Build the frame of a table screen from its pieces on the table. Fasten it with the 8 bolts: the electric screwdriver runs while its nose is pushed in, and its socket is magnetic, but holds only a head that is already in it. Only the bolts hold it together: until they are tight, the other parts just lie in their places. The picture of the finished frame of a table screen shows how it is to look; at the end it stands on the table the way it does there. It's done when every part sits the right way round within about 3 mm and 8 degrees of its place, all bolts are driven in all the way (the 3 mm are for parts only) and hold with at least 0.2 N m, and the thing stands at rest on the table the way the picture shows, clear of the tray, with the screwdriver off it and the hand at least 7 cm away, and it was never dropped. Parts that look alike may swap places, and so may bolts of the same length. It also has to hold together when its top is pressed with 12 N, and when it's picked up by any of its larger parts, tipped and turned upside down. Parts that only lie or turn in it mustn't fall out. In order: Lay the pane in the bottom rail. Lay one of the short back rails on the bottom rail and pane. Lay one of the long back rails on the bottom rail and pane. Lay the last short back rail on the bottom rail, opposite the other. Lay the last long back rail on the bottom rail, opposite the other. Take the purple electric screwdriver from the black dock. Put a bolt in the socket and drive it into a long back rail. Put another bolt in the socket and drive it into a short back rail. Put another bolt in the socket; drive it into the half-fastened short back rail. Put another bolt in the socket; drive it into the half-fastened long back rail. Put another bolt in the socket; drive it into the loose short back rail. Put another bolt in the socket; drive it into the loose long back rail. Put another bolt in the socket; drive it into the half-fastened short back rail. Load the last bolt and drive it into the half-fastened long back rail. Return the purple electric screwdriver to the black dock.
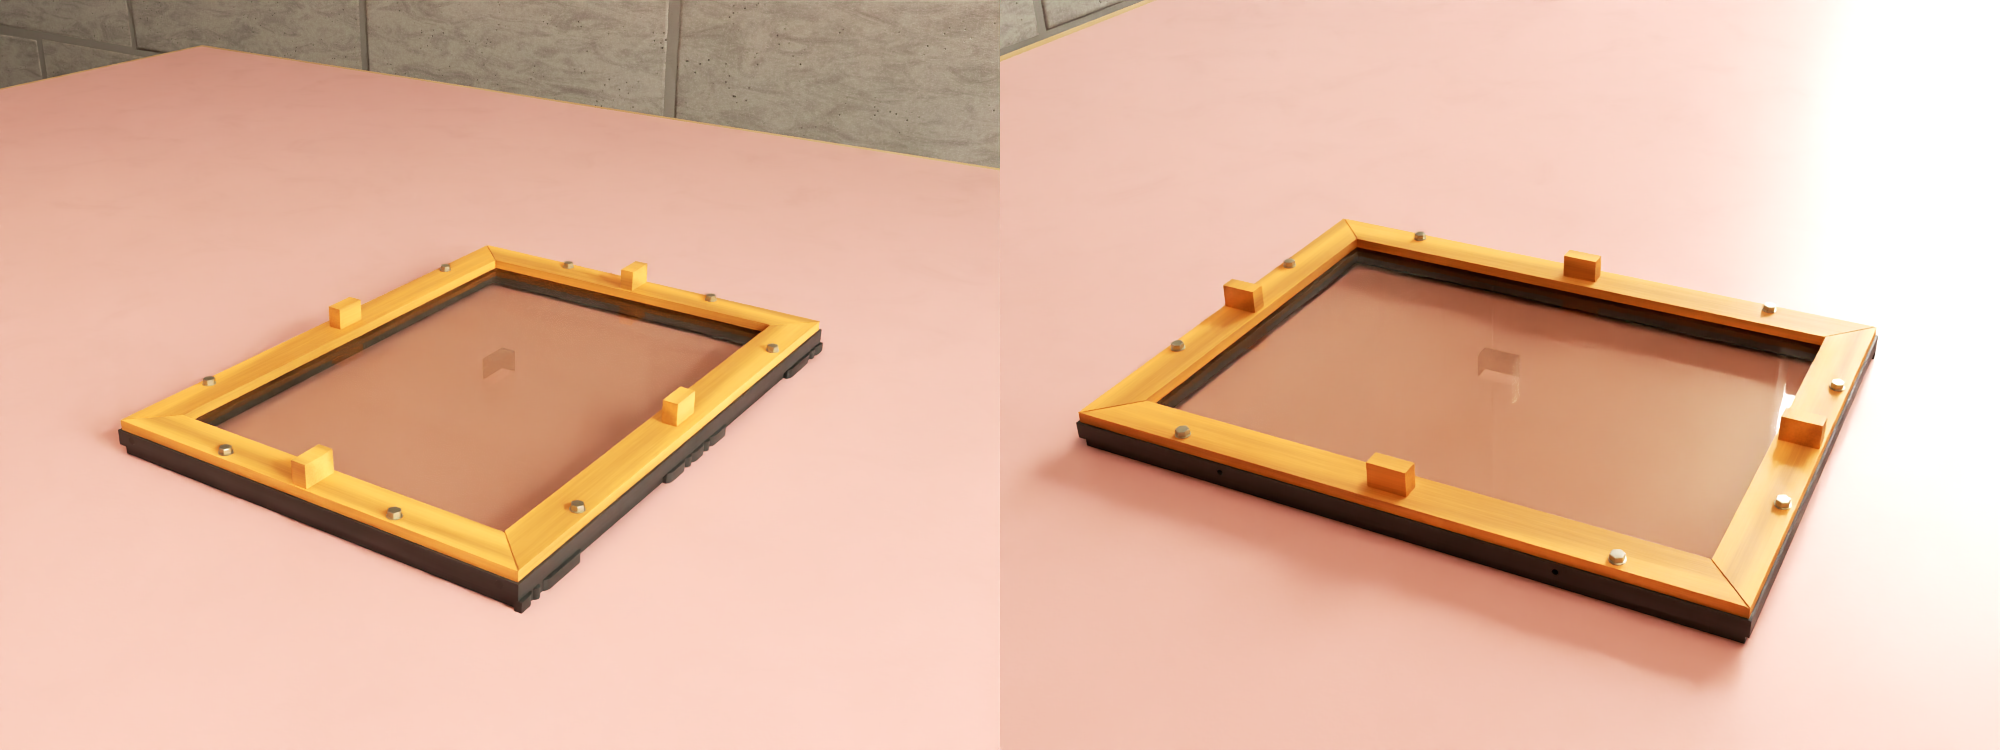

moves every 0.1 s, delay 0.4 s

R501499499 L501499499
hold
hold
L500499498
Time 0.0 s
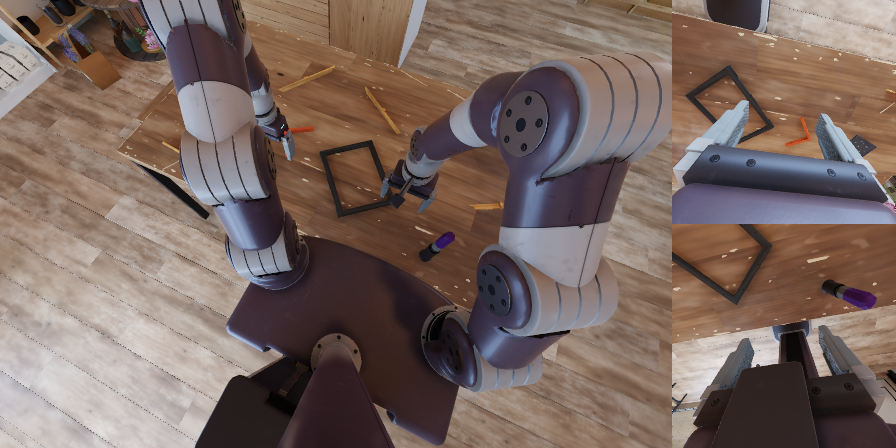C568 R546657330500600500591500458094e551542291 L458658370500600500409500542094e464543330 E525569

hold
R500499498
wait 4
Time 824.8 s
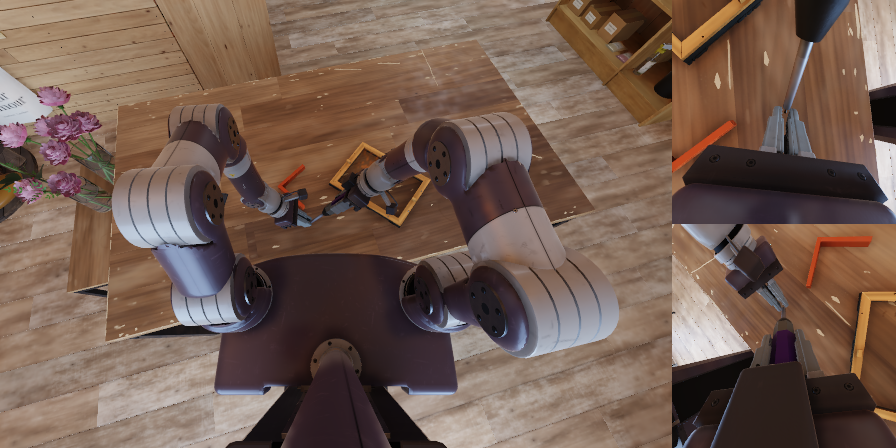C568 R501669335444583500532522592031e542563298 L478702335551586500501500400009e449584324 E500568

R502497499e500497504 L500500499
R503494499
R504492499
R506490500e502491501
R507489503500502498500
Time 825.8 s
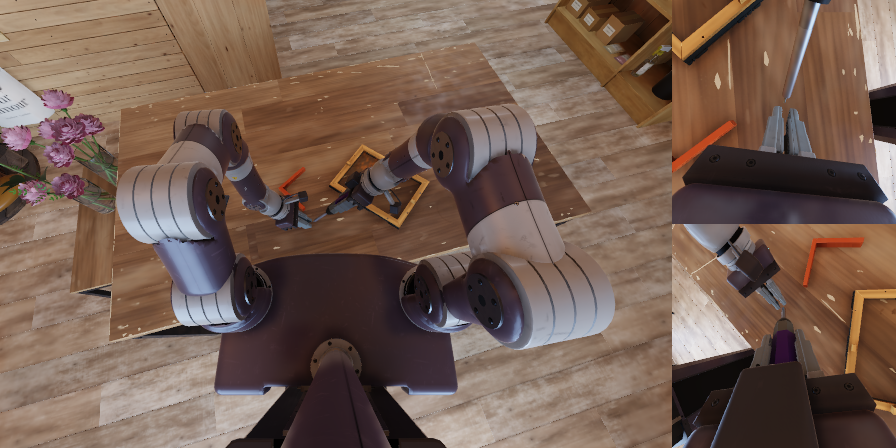C568 R504669336446584501535522591031e543562300 L478706335552586500501500400009e449588325 E500568

R501499520498509492500 L541488509513512502500
R501499520498509492500 L545490511515514502500
R501499520498509493500 L546494511515514502500
R501499520498509493500 L546498511515514502491
R501499520498509492500 L546502511516514502500
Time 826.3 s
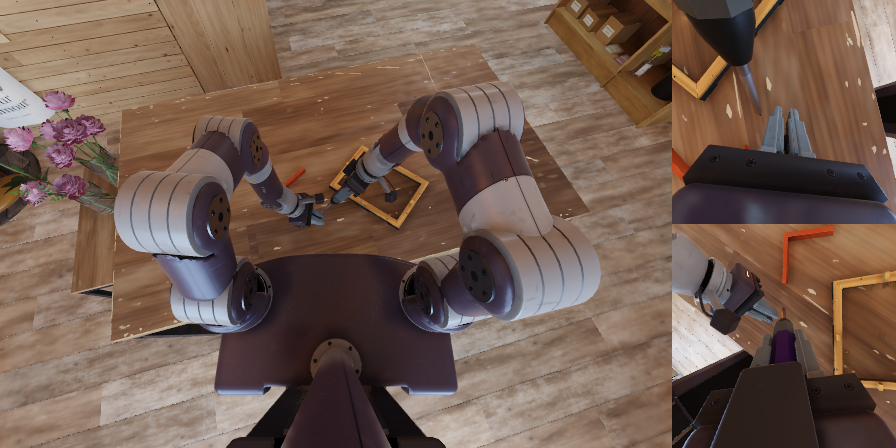C568 R506670346458591504550520584031e540560306 L491703338549587506487514402009e459586320 E500568

R501499519497509492500 L546505512516514502500e525516489
R499499518497510492500e490505512 L546507513515514503500
R500498520498510492500 L544511512515514503500e523524494
R501498520498509492500 L542514511514513502500
R500497519498509492500 L537515509513511501500
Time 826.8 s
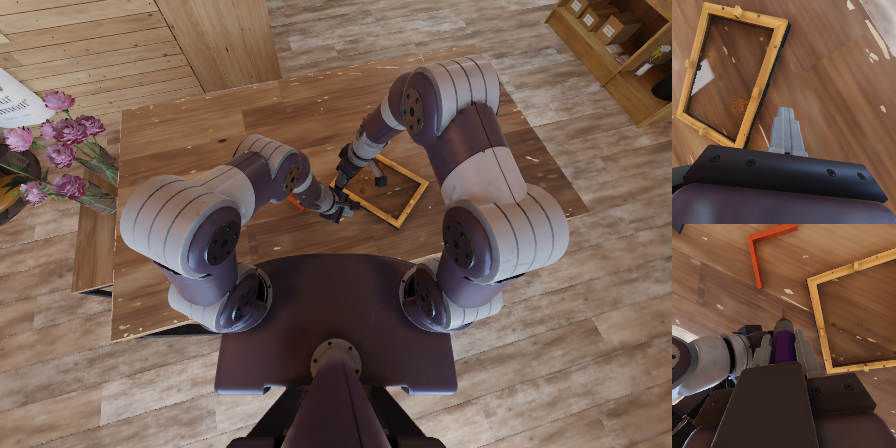C568 R506670357473596505566515574031e535559314 L515702344548586518462539416000e474588310 E500568

R500499519498509492500 L529516506510509501500
R500501518498509493500 L520517504507507501500
R500503515498507494500 L511515503504504500500e506520501
R500505511499506495500 L504513502502501500500
R499507507500504497500 L500509500
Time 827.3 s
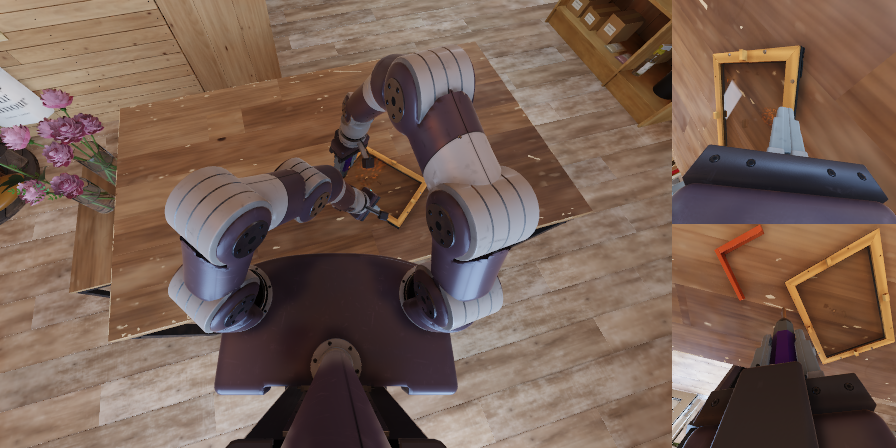C568 R507668368489599503579507560031e529560320 L537708350549583527443554439000e486599307 E500568

R498507504500502498500 L500505500
R499506500 L500504499
R500503499 L500502500
L500501500
hold
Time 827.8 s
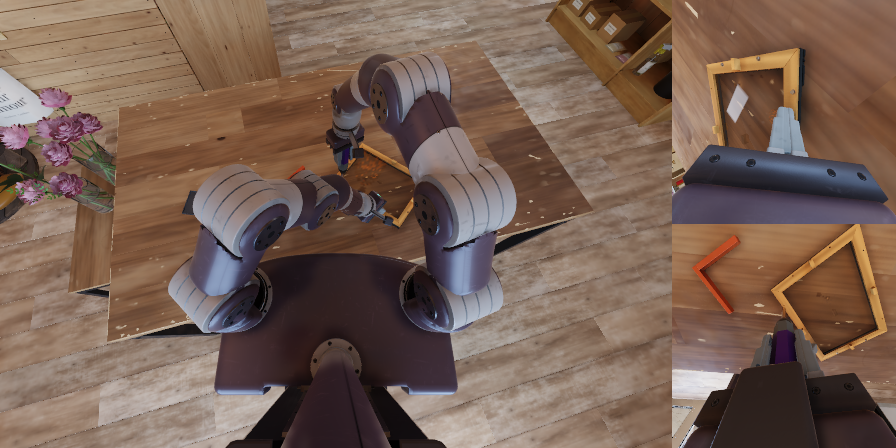C568 R507671375498600501586501551031e526566326 L542714352550582529439556444000e489607306 E500568

R499498499
hold
hold
R500498499
hold
hold
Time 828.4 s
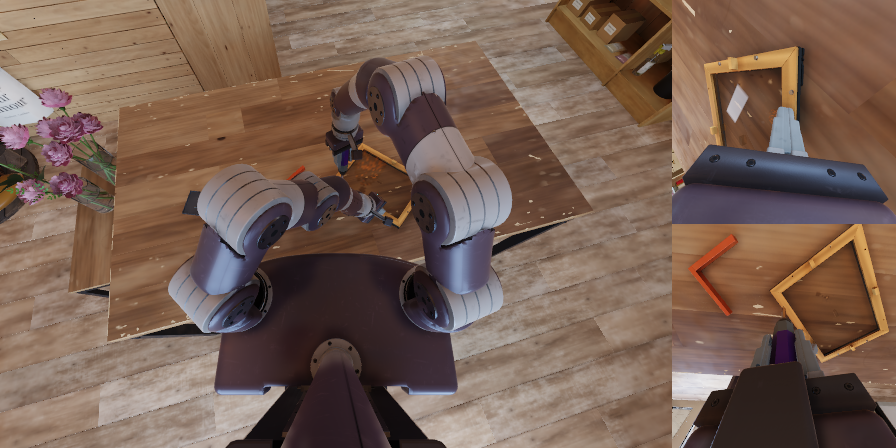C568 R507673375499600500586501551031e525568327 L542715352550582529439556444000e489609307 E500568

hold
hold
hold
hold
hold
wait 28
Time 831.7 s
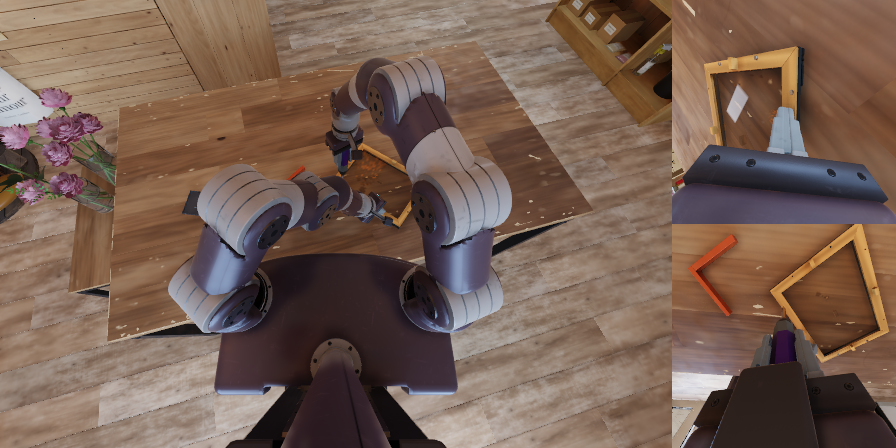C568 R507673375499600500586501551031e525568327 L542715352550582529439556444000e489609307 E500568

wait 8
R499500499
R499503499
R500505498
R500506498
R500505498
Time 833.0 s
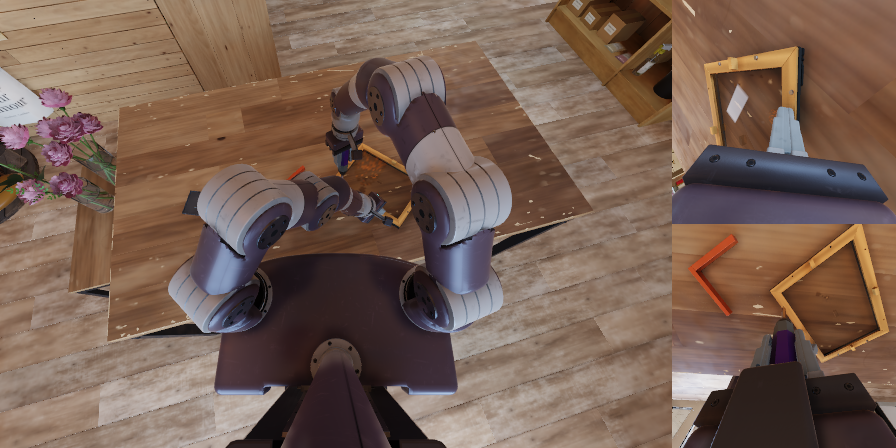C568 R507673375499600500586501551031e525568327 L542715352550582529439556444000e489609307 E500568

R500503498
hold
R499500499
R499499499
hold
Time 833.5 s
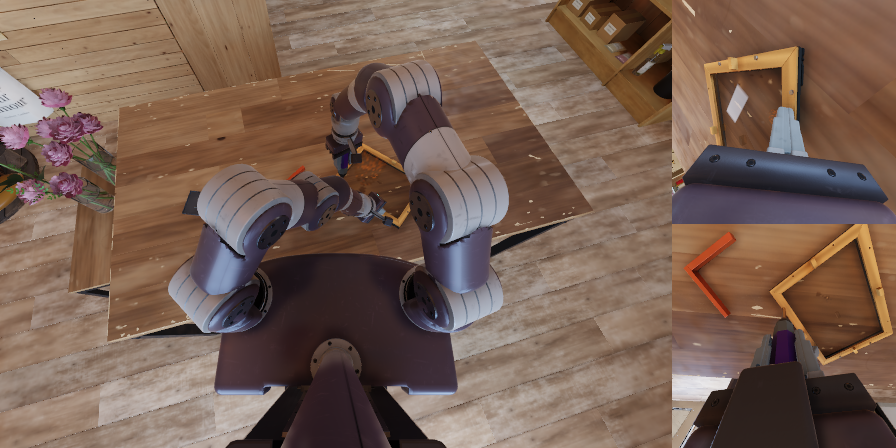C568 R507677375499600500586501551031e525570328 L542715352550582529439556444000e489609307 E500568

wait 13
R500499499
R500501499
R500503499
R499503499
R499503499
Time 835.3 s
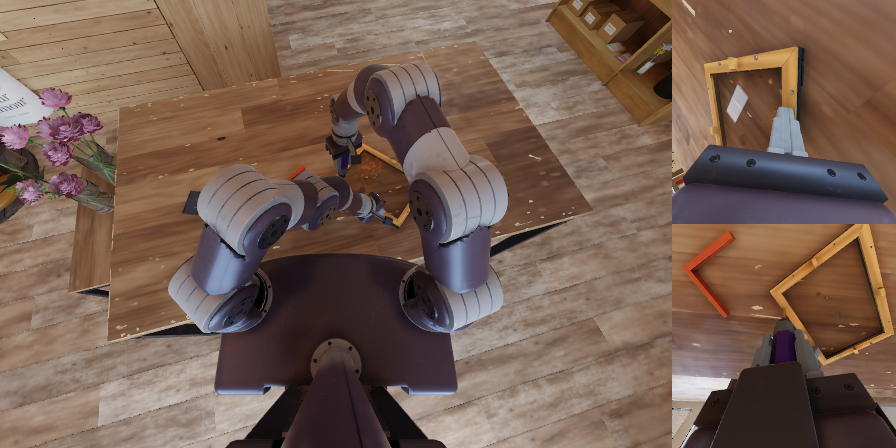C568 R506677375499600500586500551031e525571328 L542715352550582529439556444000e489609307 E500568

R500504499
R500504499
hold
hold
hold
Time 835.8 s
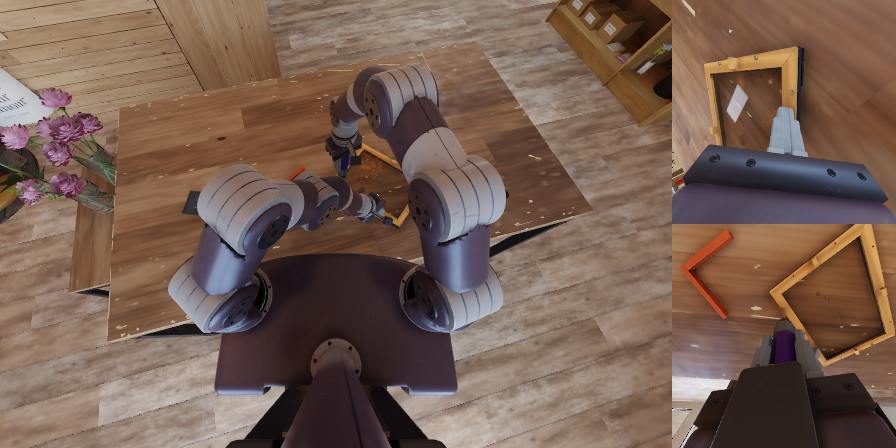C568 R506679375500600500586500551031e524572329 L542715352550582529439556444000e489609307 E500568

hold
hold
R500503499
hold
hold
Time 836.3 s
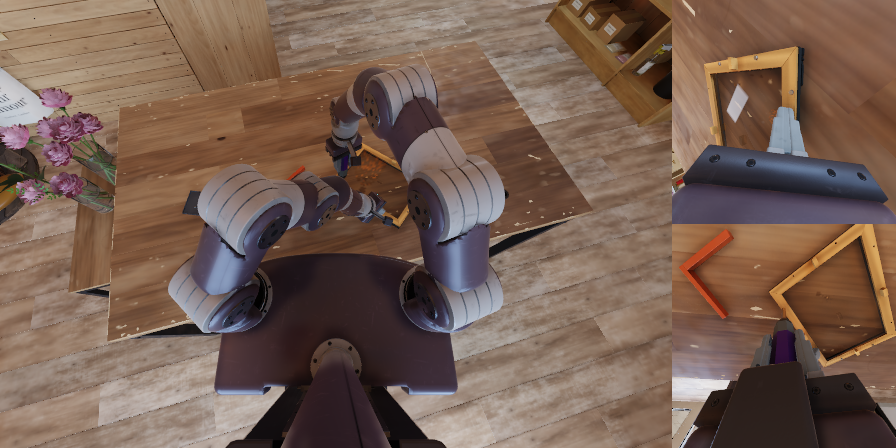C568 R507679375499600500586500551031e524573329 L542715352550582529439557444000e489609307 E500568

hold
hold
hold
hold
R499503499
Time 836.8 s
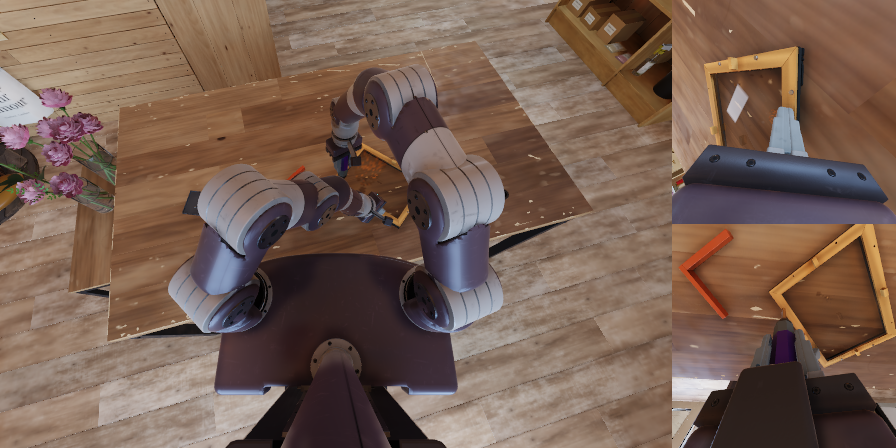C568 R507680375499600500586500551031e524573329 L542715352550582529439557444000e489609307 E500568

hold
hold
hold
R500502499
hold
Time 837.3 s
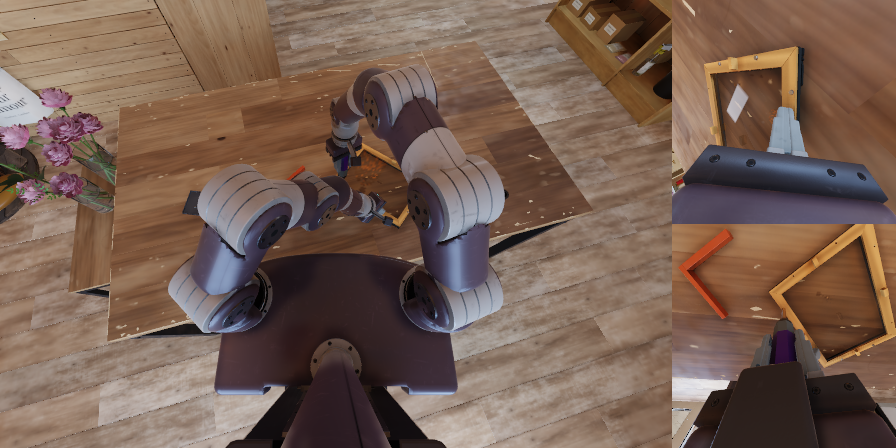C568 R506680375499600500586500551031e524573329 L542715352550582529439557444000e489609307 E500568

hold
hold
R500503499
hold
hold
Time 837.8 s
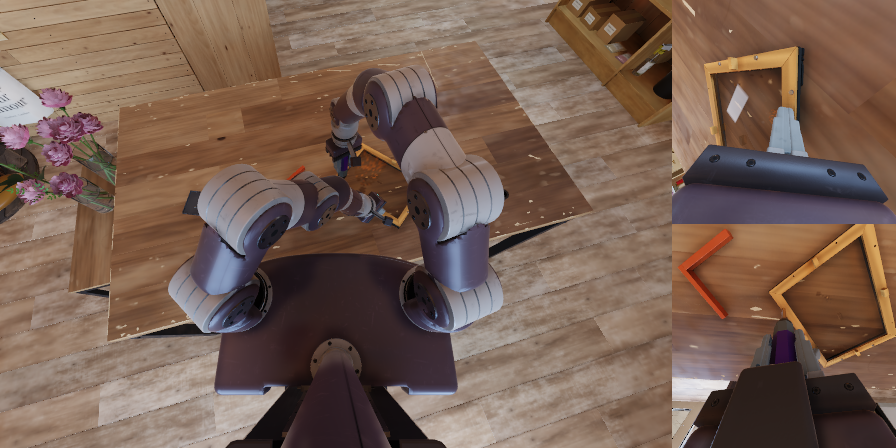C568 R506680375499600500586500551031e524573329 L542715352550582529439557444000e489609307 E500568

hold
hold
hold
hold
hold
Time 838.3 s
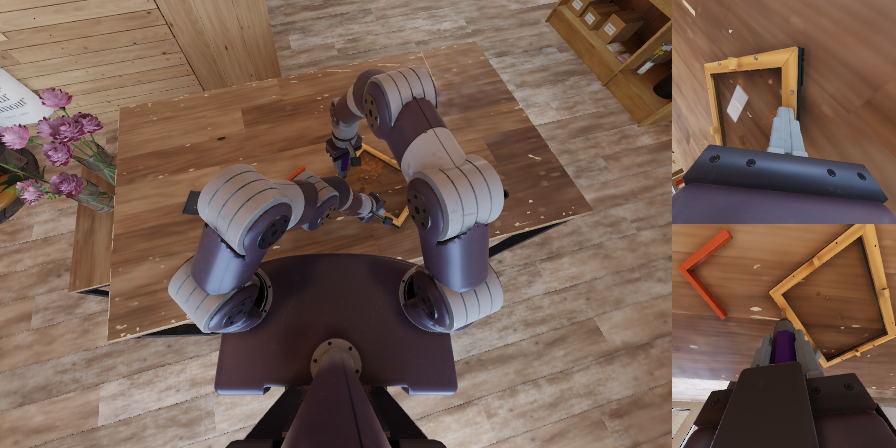C568 R507680375499600500586501551031e524573330 L542715352550582529439557444000e489609307 E500568

R499503499
hold
hold
hold
hold
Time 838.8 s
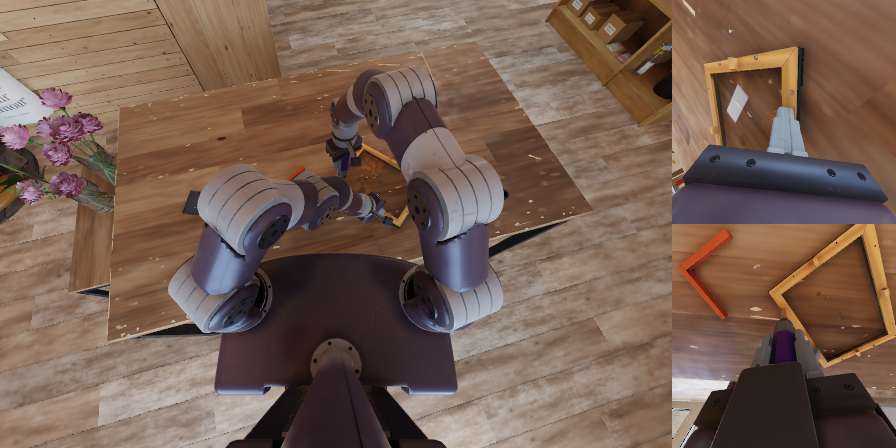C568 R507680375499600500586501551031e524573330 L542715352550582529439557444000e489609307 E500568

R500502499
R500503499
hold
hold
hold
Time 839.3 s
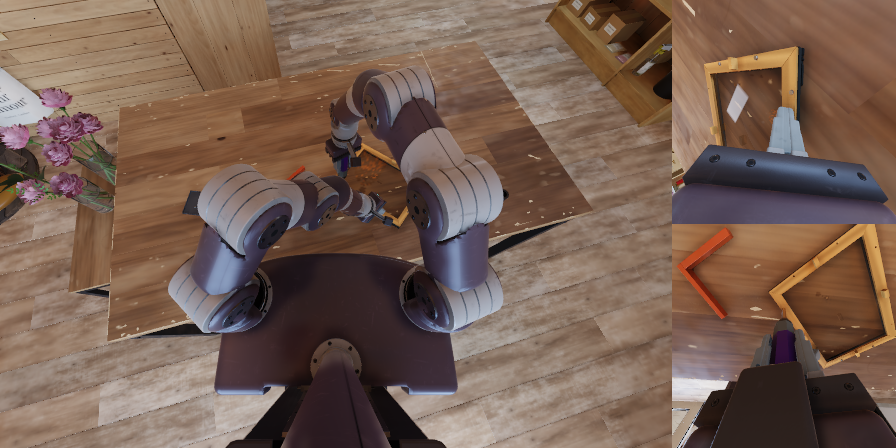C568 R506681375500600500586500552031e524574330 L542715352550582529439557444000e489609307 E500568

hold
hold
hold
hold
hold
R500503499
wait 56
L499500499
L500500499
hold
R500501499
R500499499
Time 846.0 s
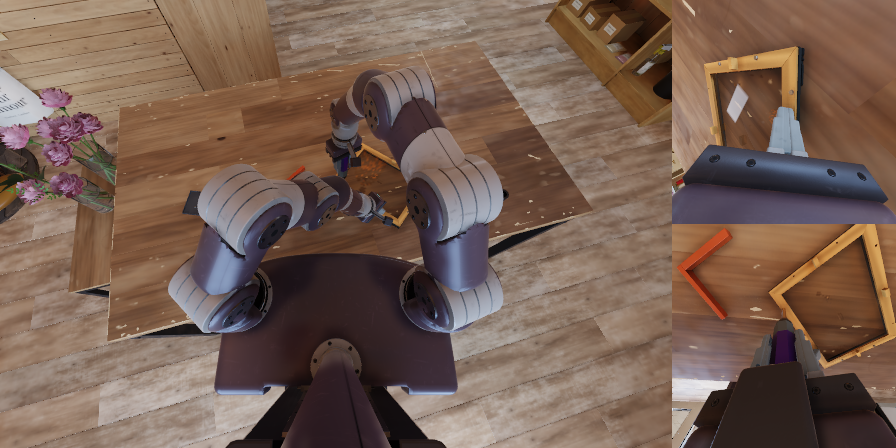C568 R507681375499600500586500551031e524574330 L542715352550582529439557444000e489609307 E500568

R500496499
R500493500
R499488500 L500501499
R499482500
R500482499
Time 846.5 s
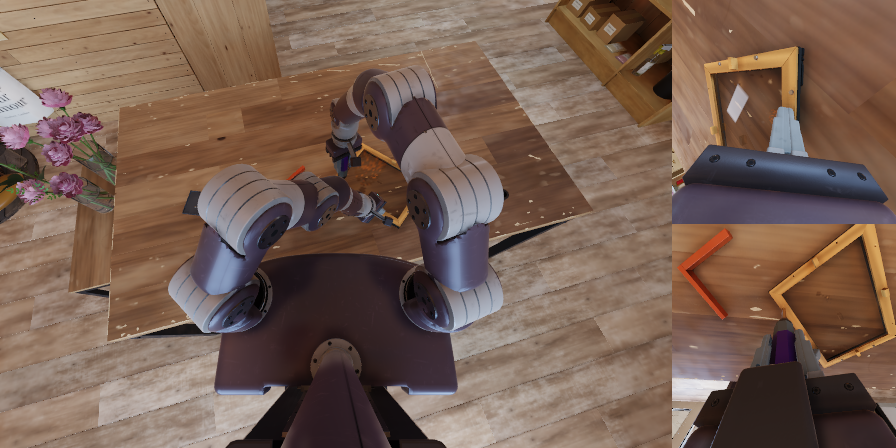C568 R507680375499600500586500551031e524573330 L542715352550582529439557444000e489609307 E500568

R501484500 L499500500
R501488500 L499497500
R500492500 L499492499
R499495499 L500485499
L500480499
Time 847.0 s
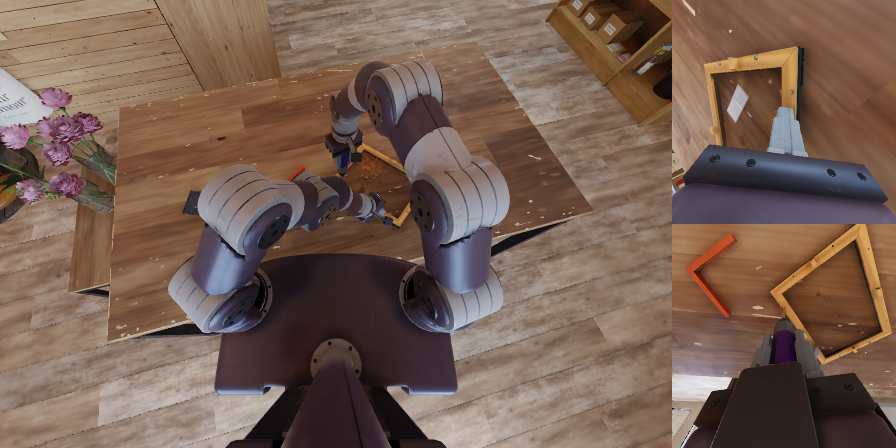C568 R507674375499600501586500551031e525569328 L542715352550582529439557444000e489609307 E500568

R500498498 L500479499
L500481499
L500486499
L500492499
L500496499
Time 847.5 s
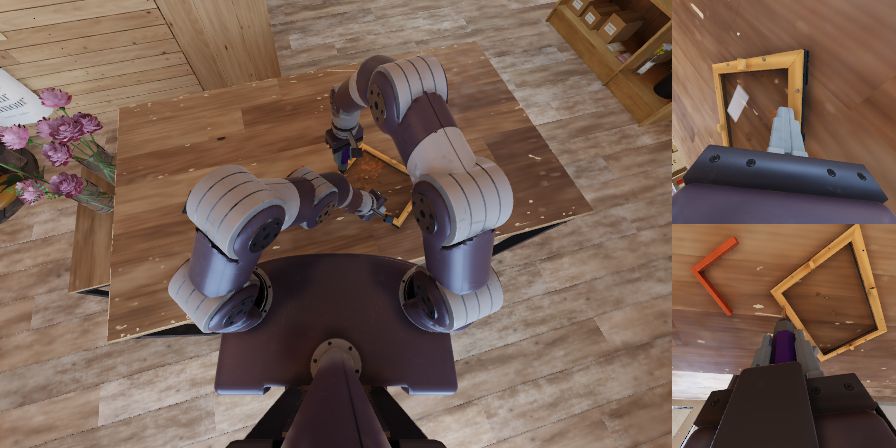C568 R507671375499600500586501551031e526567326 L542709352550582529439557444000e489604306 E500568

hold
hold
hold
hold
hold
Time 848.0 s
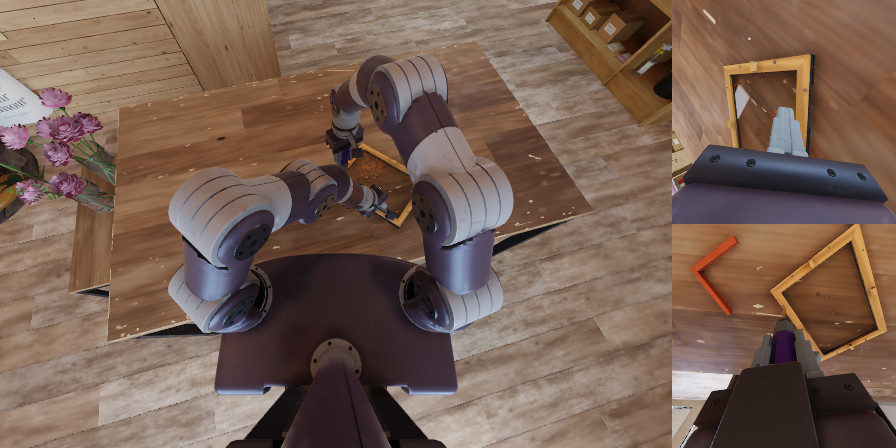C568 R507671375499600500586501551031e526567326 L542703352550582529439556444000e488598306 E500568

hold
B503501507
B510502522
B518503539
B524504553
B527506561
B527506560
B523505552
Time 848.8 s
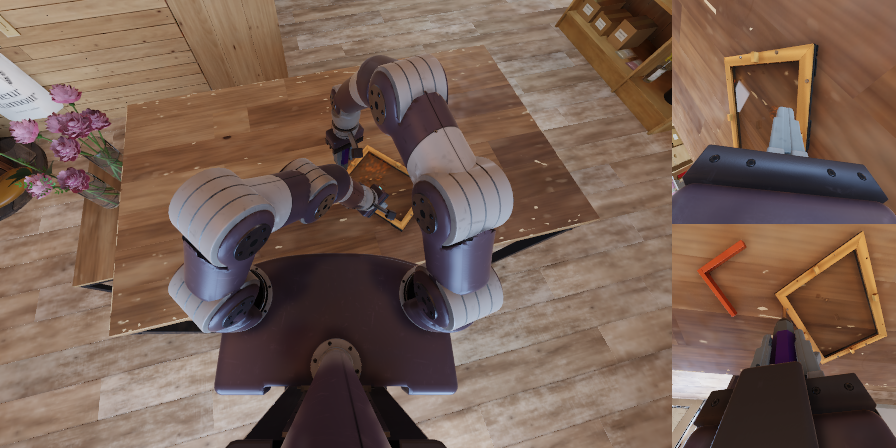C567 R506671376499600501586501551031e526567327 L542703353550582529439557444000e489598307 E500568

L500498496501500500500 B517503539
B509502521
L501498497
hold
hold
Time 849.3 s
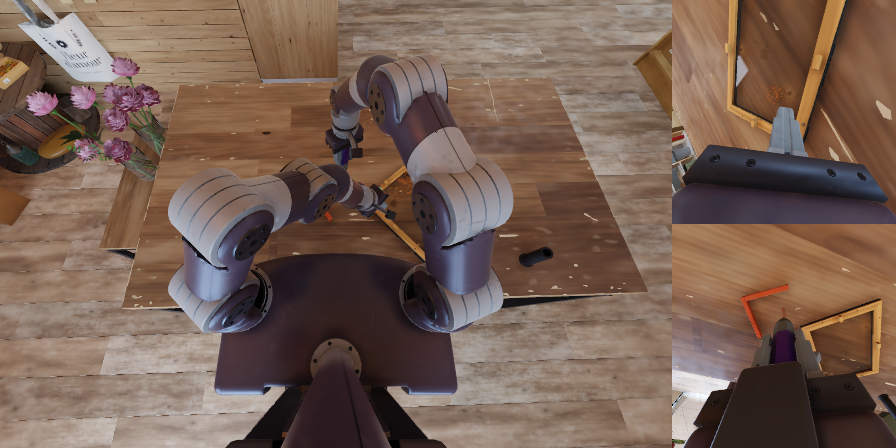C568 R507672375499600500586501551031e527567324 L542703351550582528439556444000e490598304 E500568

hold
hold
hold
hold
hold
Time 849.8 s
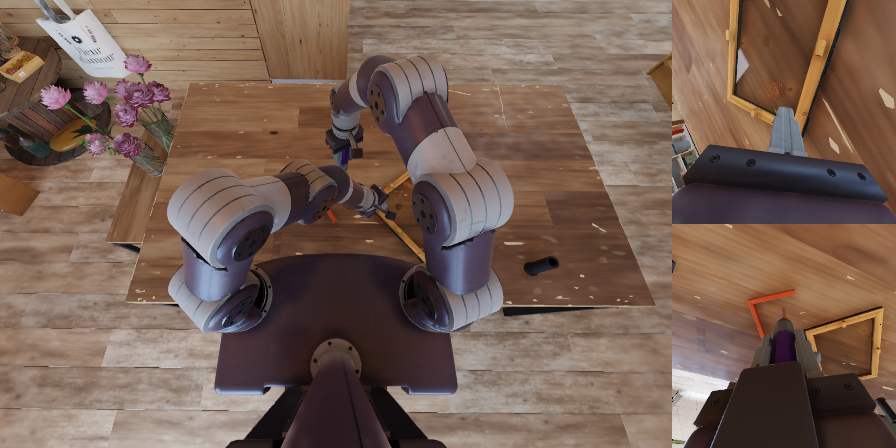C568 R507671375499600501586501551031e525567327 L542703352550582529439557444000e488598306 E500568

hold
hold
hold
hold
hold
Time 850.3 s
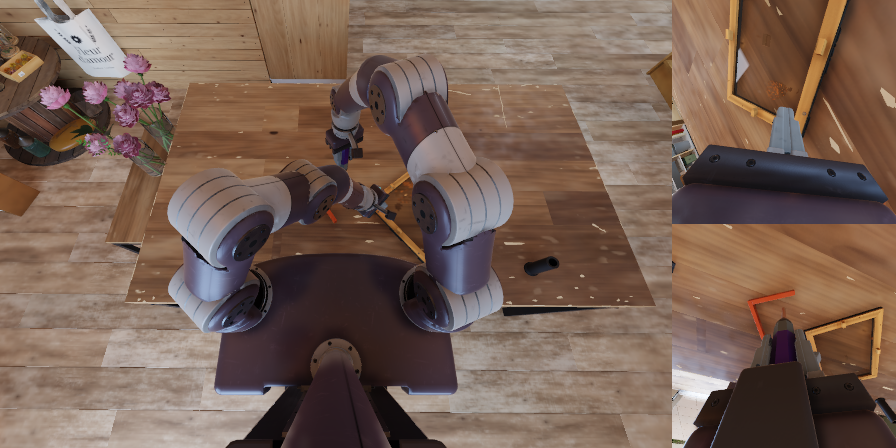C568 R507671375499600501586501551031e526567327 L542703352550582529439557444000e488598306 E500568

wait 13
L500499499500500500514
L496498499500499500508
L491498499499498499500
L482496501498497499500e493492505
L471493503498495499500e490485510
Re500502499 L462491505497493498500
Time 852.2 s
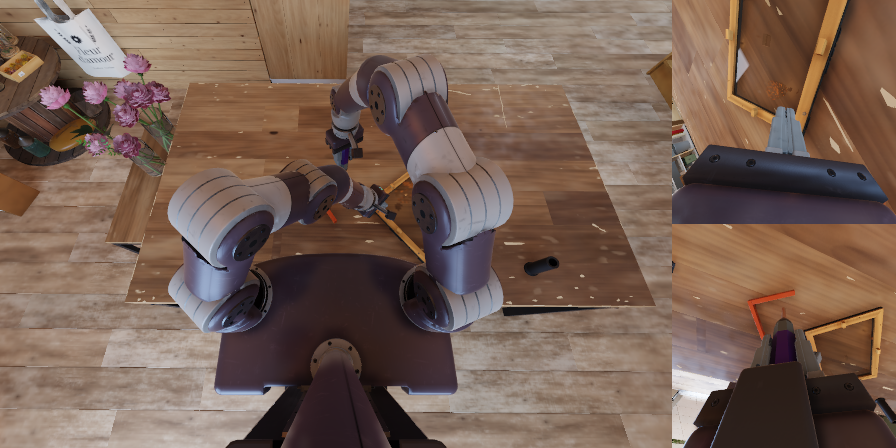C568 R507671375499600500586501551031e526567326 L542703352550582529439557444014e488598306 E500568

L454492506495491498500
L449493505494489499500
L449491506494489500500
L449495505493489500500
L448496506493488501500
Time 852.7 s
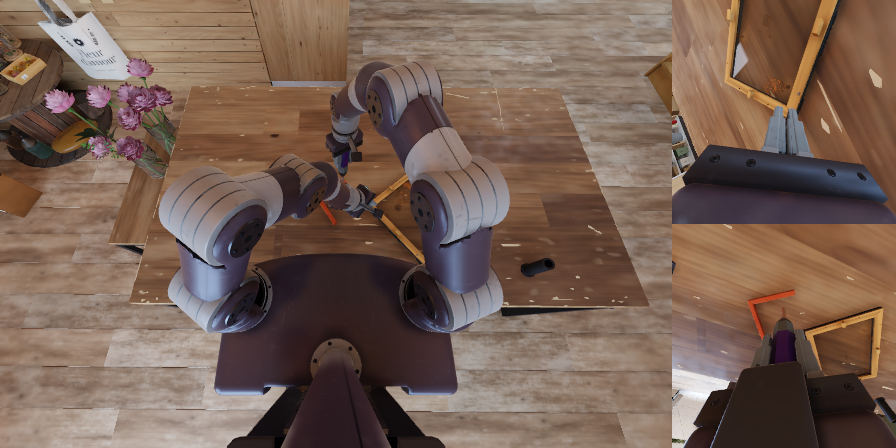C568 R507675375499600500586501551031e525570327 L530704354549582530445556438006e483596308 E500568

L448497505492487502500
L448498506492487503500
L448500506491488504500
L448501505491488504500
L448503504491488505500
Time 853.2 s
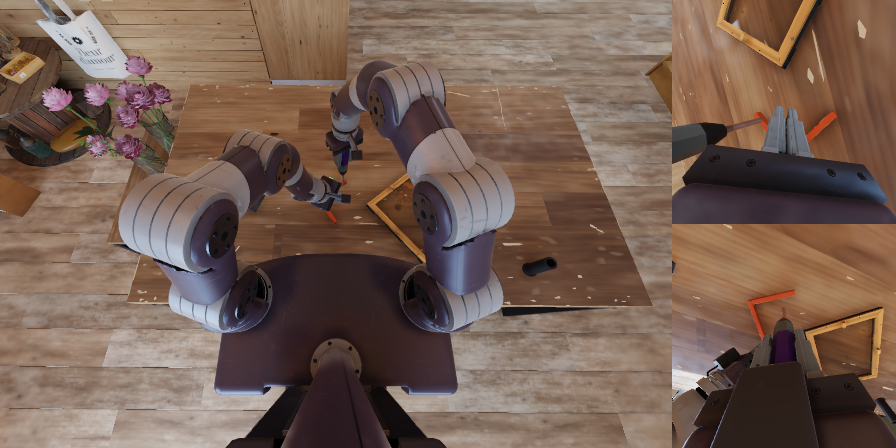C568 R507673375499600500586501551031e526569326 L503700357545584529460548422006e469587313 E500568

L447504504490488506500
L447506504490488507500
L447507504490488508500
L448509504491489510500
L448510504491489511500
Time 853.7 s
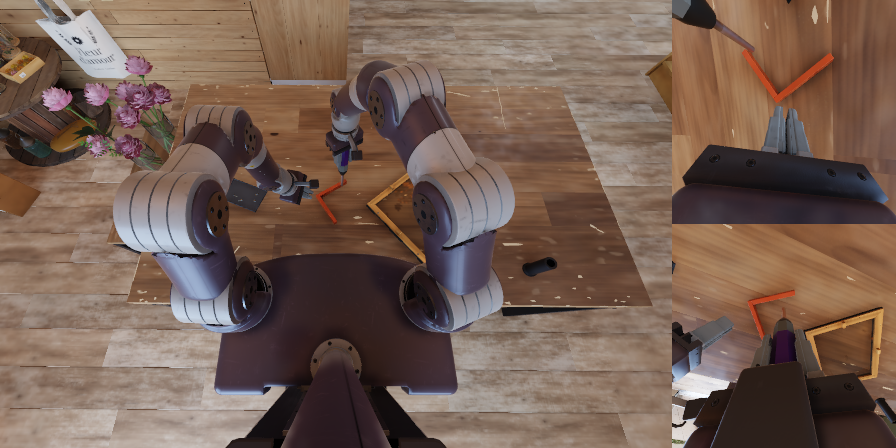C568 R507673375499600501586501551031e526569326 L476700360534591524477533408006e455582322 E500568

L452509503492490510500
L459508502494492509500
L465507501495494509500
L467508501495494509500
L464512502495494509500
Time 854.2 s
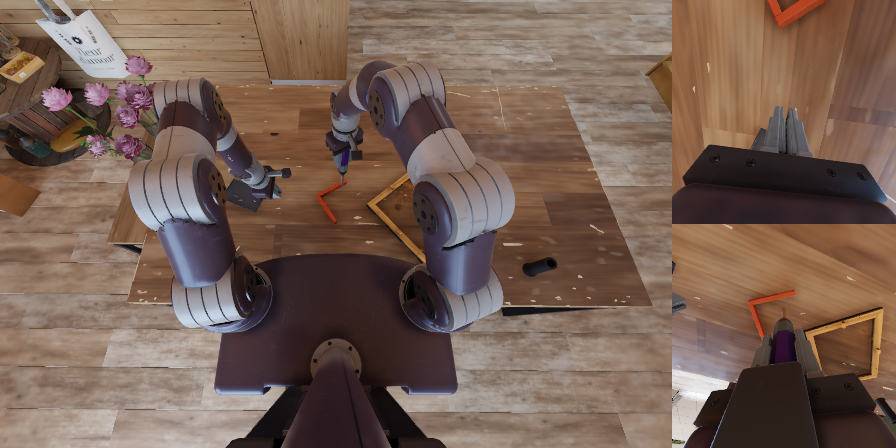C568 R507673375499600501586500551031e526569326 L448704362517598512494514401006e441581335 E500568

L467515503496494509500
L475516503498495508500
L486514502499498505500
L494509501500499503500
L499504501
